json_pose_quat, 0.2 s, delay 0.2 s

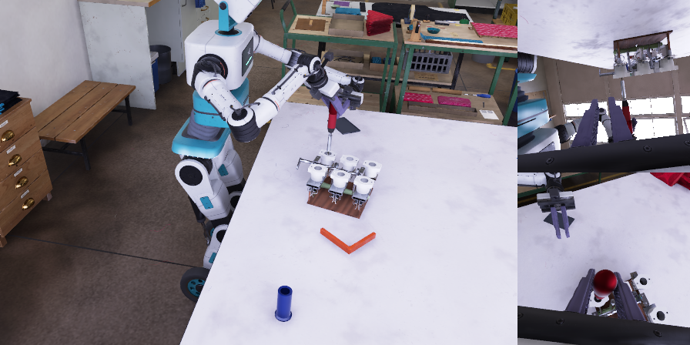R 501 -141 312, 40 47 -79, 76 -65 0, 34. L 499 96 179, -31 -94 -16, 95 -31 0, 19. Base. Camera 501 -1699 1041, -15 82 -55, 98 19 2
{"right": {"position": [0.501, -0.141, 0.312], "rotation": [0.138, -0.858, -0.396, -0.297], "gripper": 0.034}, "left": {"position": [0.499, 0.096, 0.179], "rotation": [0.378, 0.616, 0.447, -0.527], "gripper": 0.019}, "base": [0.000, 0.000, 0.000]}

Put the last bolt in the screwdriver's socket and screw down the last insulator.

{"right": {"position": [0.502, -0.141, 0.295], "gripper": 0.000}, "left": {"position": [0.498, 0.097, 0.179]}}
